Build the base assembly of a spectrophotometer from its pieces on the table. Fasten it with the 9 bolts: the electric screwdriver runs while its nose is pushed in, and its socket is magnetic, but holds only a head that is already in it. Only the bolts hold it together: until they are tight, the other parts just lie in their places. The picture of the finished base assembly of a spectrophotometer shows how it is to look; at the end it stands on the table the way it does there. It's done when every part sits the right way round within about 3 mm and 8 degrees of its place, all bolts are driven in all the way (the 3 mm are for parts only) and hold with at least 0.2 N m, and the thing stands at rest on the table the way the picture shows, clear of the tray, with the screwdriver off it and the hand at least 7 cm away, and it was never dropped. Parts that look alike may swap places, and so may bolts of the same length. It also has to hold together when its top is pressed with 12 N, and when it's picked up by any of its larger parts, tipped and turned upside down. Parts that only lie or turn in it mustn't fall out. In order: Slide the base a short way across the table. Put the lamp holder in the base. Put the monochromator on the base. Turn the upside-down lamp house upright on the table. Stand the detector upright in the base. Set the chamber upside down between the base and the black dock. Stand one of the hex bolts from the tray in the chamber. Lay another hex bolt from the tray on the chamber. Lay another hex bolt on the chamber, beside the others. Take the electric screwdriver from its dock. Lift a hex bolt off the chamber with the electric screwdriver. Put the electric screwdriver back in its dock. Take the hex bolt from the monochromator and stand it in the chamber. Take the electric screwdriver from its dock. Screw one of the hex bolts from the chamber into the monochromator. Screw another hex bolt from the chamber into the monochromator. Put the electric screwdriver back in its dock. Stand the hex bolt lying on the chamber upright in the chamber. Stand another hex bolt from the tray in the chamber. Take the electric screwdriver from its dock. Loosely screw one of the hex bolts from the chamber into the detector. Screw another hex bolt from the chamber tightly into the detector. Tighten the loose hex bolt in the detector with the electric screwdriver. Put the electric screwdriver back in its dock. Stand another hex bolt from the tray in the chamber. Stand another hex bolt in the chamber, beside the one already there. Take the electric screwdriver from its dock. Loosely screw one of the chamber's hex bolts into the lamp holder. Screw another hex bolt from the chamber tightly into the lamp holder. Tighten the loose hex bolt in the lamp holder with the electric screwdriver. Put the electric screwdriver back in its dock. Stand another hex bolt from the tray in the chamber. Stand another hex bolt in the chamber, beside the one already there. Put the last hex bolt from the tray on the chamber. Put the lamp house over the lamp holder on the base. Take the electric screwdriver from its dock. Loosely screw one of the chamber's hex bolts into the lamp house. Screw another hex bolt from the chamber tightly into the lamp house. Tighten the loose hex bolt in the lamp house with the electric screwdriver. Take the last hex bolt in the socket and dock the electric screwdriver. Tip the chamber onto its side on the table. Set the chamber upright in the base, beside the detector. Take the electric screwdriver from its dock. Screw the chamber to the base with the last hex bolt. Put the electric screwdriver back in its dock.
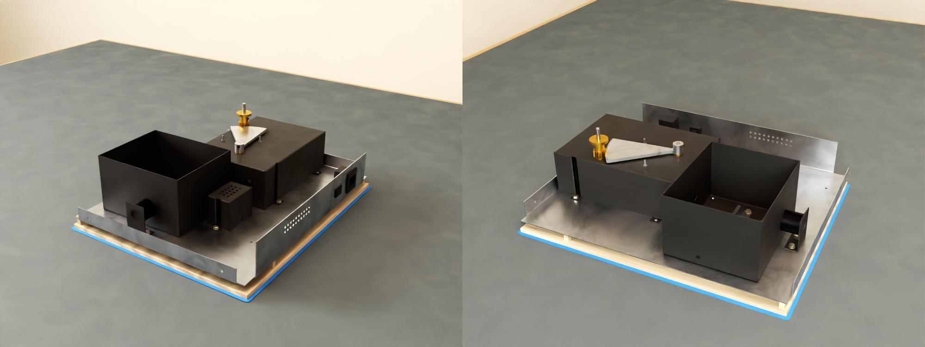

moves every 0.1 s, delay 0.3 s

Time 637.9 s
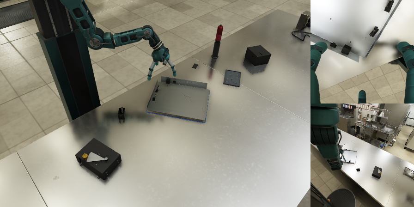C544 R507708530500600500404500530148t500416652i573542652m427542652e425657530

Re504519500
Re505520501
Re506520501
Re507521501
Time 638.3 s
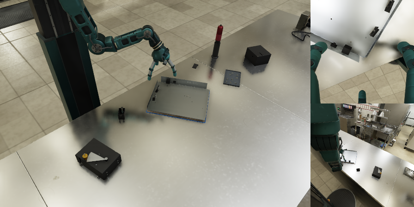C544 R507708530500600500404500530148t500416652i573542652m427542652e426665530

Re508521501
Re509521501
Re509520501
Re510520501
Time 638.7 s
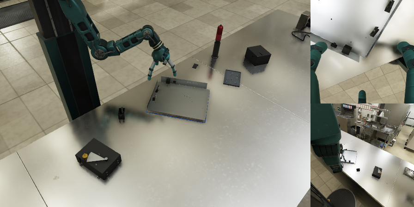C544 R507708530500600500404500530148t500416652i573542652m427542652e429674530

Re510519501
Re511518501
Re511517501
Re511516501
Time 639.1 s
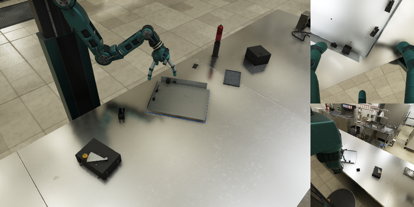C544 R507708530500600500404500530148t500416652i573542652m427542652e433682530

Re511515501
Re511514501
Re510513501
R500500500e509512501
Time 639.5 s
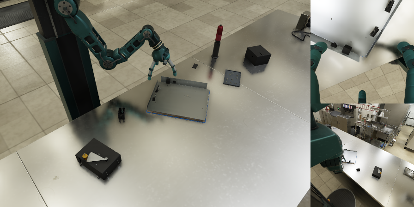C544 R507708530500600500404500530148t500416652i573542652m427542652e437689531

Re509510501
R500501500e508509501
Re507508501
hold
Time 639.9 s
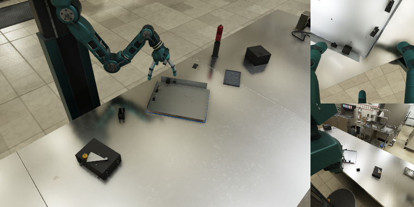C544 R507708530500600500404500530148t500416652i573542652m427542652e442694531

Re505505500
hold
hold
hold
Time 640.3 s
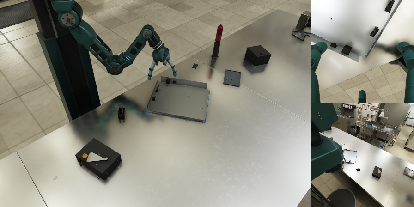C544 R507708530500600500404500529148t500416652i573542652m427542652e444697531

hold
hold
hold
hold
hold
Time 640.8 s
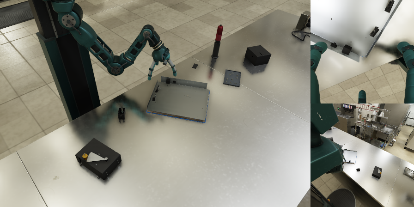C544 R507708530500600500404500530148t500416652i573542652m427542652e445697531

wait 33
R501500499501501500500t500502500i498499500m502499500
R506497497504505498500t500505501i494497502m506497502
R512493495507510496500t500511503i486492504m514492504
R520489492512517494500t500521504i474485505m526485505
R527487488516522492500t500522504i471484504m529483504
R531486484519524490500t500524501i469482499m532482499
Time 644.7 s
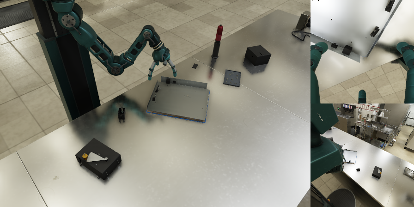C544 R509707530502600504406500534145t500419653i570540653m430540653e446697530

R532485480520526489500t500517499i478488497m522488497
R532483476520526489500t500516496i483490494m517490494
R532482474520526489500t500489496i520512496m479512496
R531482471521526489500t500484497i525514498
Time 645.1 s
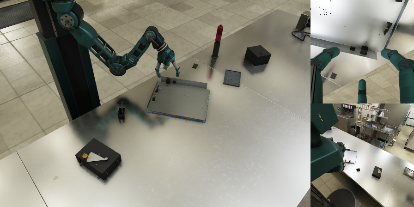C544 R521701524519595525422499563075t500446657i537521657m464521657e451693523

R529481467521526488500t500499498i511506499m489506499
R526480464521525488500t500504499i502501499m498501499
R523479461520524488500t500503500i499499500m502499500
R521479458520524489500t500499500i501501500
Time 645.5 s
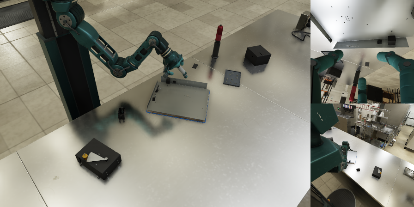C544 R535693513547579539451487586095t500441653i547527653m453527653e453691515

R519479456520524489500t500503500i497499500m503499500
R515480455519523489500i494497499m506497499
R511481454519522489500t500512499i485491498m515491498
R508483453519521489500t500522496i474485493m526485493
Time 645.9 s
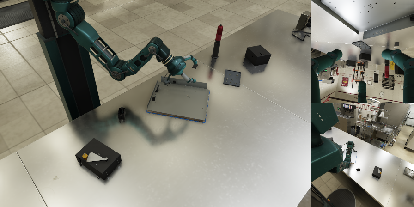C544 R545684495573557538480466592090t500446652i546527653m454526653e453688506

R505484452518520489500t500526494i471483490m529483490
R501485451517520490500t500522493i476486490m523486489
R498486452517520490500t500509496i491495495m509495494
R495488451517519490500t500489499i509505493m491505493
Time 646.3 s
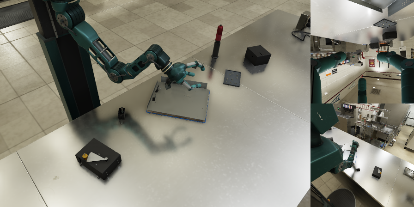C544 R550675474591534524500442582048t500464650i527515649m473515649e452686499

R493489450517519490500t500494493i512507494
R490490451517518491500t500492491i515509495m485509496
R487491452517518491500t500499494i508504499m492504499
R484492452516518490500t500498498i504502500
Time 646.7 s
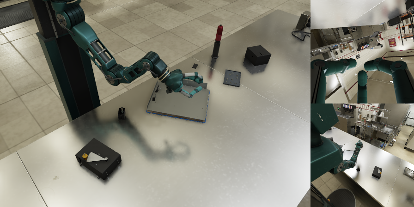C544 R549669452599515502510423563026t500472646i516509639m484509639e449685492

R482494453516518490500t500499499i498499500m502499500
R480495453516518491500t500502498
R478496454515517491500i496497500m504497500
R476499455515517491500t500504500i496498500m504497500
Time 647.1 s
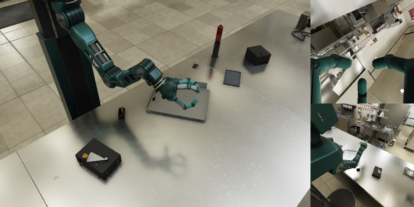C544 R542665431597503478512409539043t500469638i526515637m474515637e446684486

R475501456515517491500t500505500i496498500m504497500
R473502457515517491500t500505500i496497500m504497500
R471503458515517490500t500504500i496497500m504498500
R469505459515517490500t500503500
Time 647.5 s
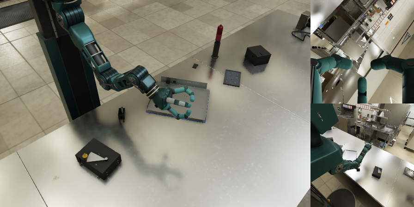C544 R532664410589497454505401514035t500472636i522512636m478512637e443682480

R467507461515517491500t500504500m502499500
R466508464515517491500t500501500
R465510465515517491500t500502498i495497497m505497497
R464511467515517491500t500505496i491495494m509495494
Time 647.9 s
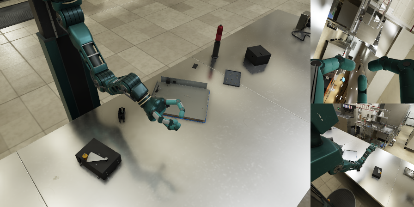C544 R518665392573498432490401493025t500477637i517510636m482510637e438681475

R462512468515517490500t500507496i490494493m510494493
R461513470515517490500t500501501i504502502m497502502
R460515472515517491500t500498503i507504505
R459515475515518491500
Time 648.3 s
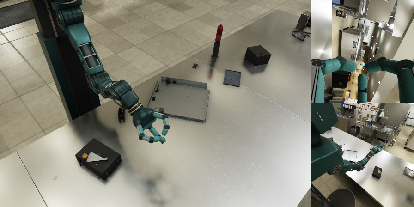C544 R501670377554506416472407476013t500482634i511507633m489507633e434680471

R458516477516518490500
R457518480516518490500
R456519483515518490500
R455520485515518490500
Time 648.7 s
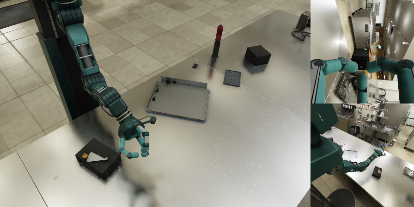C544 R483677365533519407451420466020t500481636i516509636m484509636e428678467

R455521487516519490500
R455522490516519489500
R455523493516519489500
R454524496517520489500
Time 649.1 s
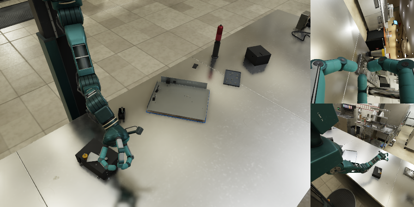C544 R463686359512537408430437466021t500481636i517510636m484509636e422677463

R454523498517521489500
R455524502517521489500
R455524506517521488500
R455524509518522488500
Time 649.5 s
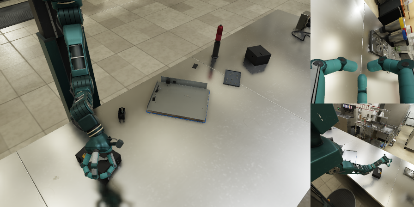C544 R442697357494558419412458477021t500481636i517510636m484509636e415676460

R456524512519523488500
R458523515519524487500
R460522517520525486500
R462521520520525486500
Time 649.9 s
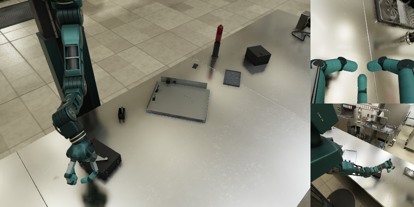C544 R423708361483579441402479499021t500481636i517510636m484509636e407675458

R464520522519525487500
R468519522519524487500
R472517521518522488500
R479514517514518490500
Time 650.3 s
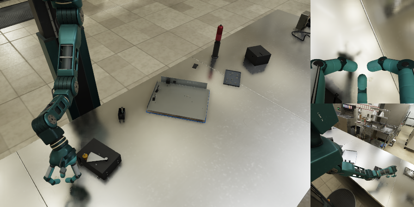C544 R406718370486595472405495532021t500481636i517510636m484509636e398673457

R485510513510513493500
R493505507505507497500
hold
hold
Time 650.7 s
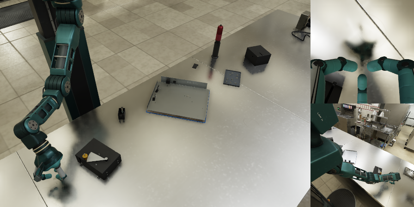C544 R395725379499600497419500558021t500481636i517510636m484509636e390671457

R500500500
hold
hold
hold
